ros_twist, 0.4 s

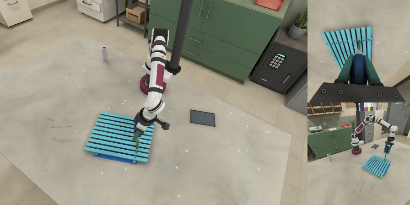R 432 182 157, 5 -24 -97, 98 20 0, 34. Camera 809 436 902, -59 -30 -75, -54 84 9

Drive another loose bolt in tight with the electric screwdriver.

twist: {linear: {x: 0.001, y: 0.000, z: 0.000}, angular: {x: -0.02, y: -0.01, z: 0.32}}
gripper: {position: 0.000}
